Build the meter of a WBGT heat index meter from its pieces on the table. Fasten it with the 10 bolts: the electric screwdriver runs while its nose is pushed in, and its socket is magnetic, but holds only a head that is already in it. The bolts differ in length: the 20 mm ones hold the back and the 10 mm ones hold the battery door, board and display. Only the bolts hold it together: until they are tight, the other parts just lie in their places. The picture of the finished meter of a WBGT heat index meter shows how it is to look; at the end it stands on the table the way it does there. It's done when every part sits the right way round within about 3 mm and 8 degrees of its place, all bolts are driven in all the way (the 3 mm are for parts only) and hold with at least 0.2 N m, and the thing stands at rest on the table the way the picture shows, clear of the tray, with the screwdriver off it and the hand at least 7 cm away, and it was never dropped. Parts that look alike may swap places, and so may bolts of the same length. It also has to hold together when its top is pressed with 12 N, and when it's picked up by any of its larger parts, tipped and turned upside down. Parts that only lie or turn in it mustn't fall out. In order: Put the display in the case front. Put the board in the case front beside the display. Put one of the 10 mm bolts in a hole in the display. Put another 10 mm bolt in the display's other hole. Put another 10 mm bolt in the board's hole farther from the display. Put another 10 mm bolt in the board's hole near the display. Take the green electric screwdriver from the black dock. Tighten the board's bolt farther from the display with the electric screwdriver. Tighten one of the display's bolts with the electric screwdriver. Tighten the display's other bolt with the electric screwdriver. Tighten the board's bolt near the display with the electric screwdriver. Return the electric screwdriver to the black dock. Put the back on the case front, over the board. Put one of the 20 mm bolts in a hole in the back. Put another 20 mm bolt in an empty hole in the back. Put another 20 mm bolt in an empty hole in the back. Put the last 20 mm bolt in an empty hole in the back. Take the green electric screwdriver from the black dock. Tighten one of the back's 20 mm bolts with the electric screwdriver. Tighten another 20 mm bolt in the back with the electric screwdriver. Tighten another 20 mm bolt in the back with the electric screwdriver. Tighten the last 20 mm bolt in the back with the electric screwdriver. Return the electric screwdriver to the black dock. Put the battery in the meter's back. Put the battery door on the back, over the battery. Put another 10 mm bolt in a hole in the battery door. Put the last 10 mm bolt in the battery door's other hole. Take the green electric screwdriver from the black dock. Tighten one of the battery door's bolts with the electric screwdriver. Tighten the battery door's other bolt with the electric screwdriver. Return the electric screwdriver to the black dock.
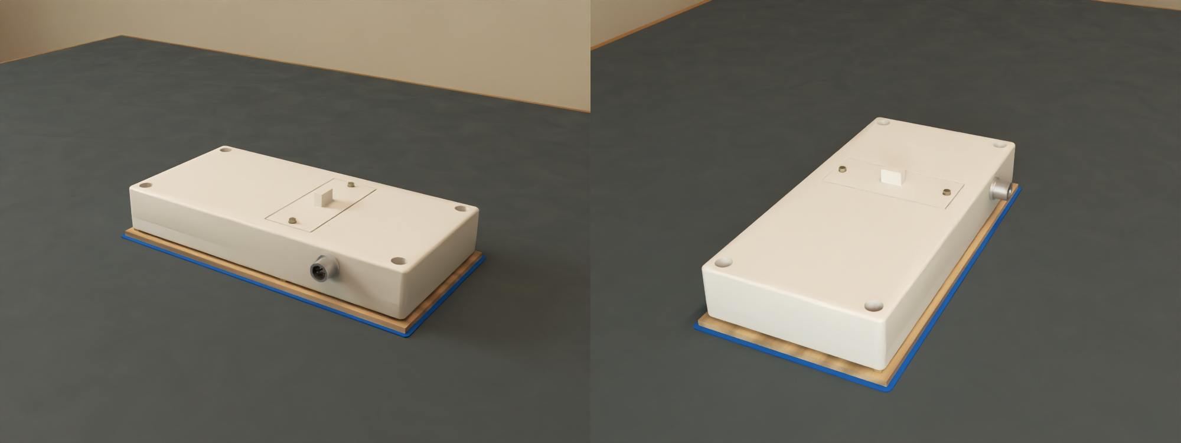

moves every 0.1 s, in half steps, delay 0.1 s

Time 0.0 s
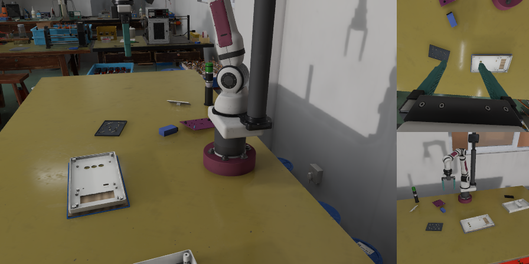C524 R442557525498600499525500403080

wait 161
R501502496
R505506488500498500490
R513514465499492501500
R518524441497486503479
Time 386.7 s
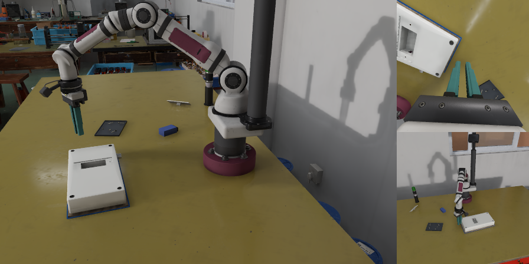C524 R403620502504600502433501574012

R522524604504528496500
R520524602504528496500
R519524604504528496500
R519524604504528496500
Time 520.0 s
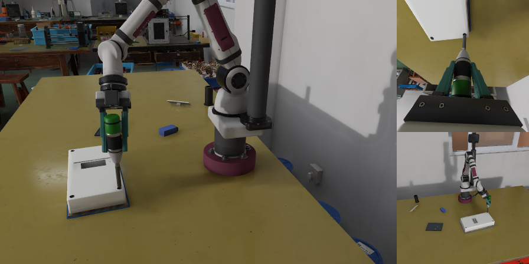C524 R445598429506585447599501513036

R486478495500504500500
R463492488500510500500
R437498480500516500500
R415500474499520501500
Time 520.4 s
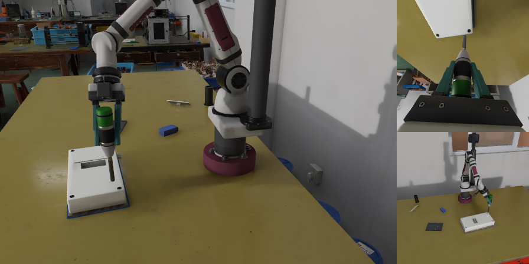C524 R440595428504585448600501509036

R407500472499524501500
R409498472499524501500
R424498477499520501500
R450498484500514503500
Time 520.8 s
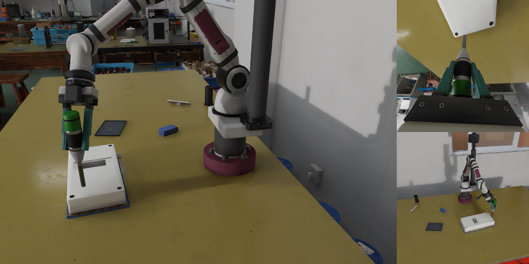C524 R422595422497585448600500493036

R473498491
R489498498
hold
R500498500499500501500
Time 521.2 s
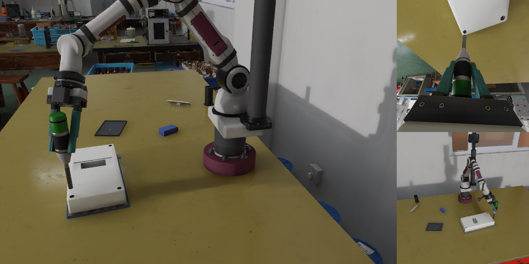C524 R417595421493585448599501489036

R500498500
hold
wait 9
R500500500
R500504500
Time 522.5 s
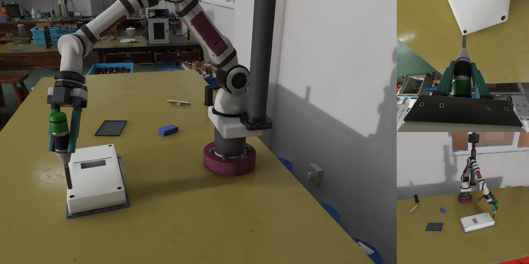C524 R417595421493585448599501489036

R500506500
R501508501
R501510501
R500510500
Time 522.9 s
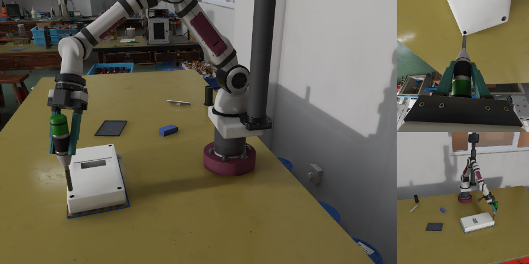C524 R417597421493585447599501489036

R499510501
R499510501
R499510501
R500510500
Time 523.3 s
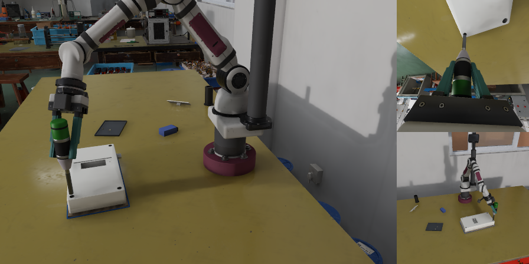C524 R417599421493585447599501489036

R501510499
R501506499
R501502499
R501500501
